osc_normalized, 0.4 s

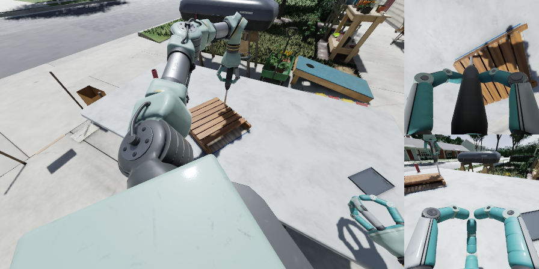R 578 -43 868, 34 93 -14, 79 -36 -50, 10, tips 0 -13 132, 11 7 133, -11 7 132. L 491 632 969, 2 0 -100, 17 -98 0, 27, tips 0 21 133, 19 -14 133, -18 -10 132. Base. Head 64 50. Camera 59 70 1354, 28 57 -77, 90 -44 0

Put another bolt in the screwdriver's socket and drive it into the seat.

[0.000, 0.000, 0.000, 0.000, 0.000, 0.000, 0.85, 0.000, 0.000, 0.000, 0.000, 0.000, 0.000, 0.000, 0.000, 0.000, 0.002, 0.004, 0.022, 0.000, 0.000, 0.000, 0.83, 0.000, -0.006, -0.001, 0.000, 0.006, -0.006, 0.000, 0.000, 0.000, 0.000, 0.000, 0.000, 0.000, 0.000]
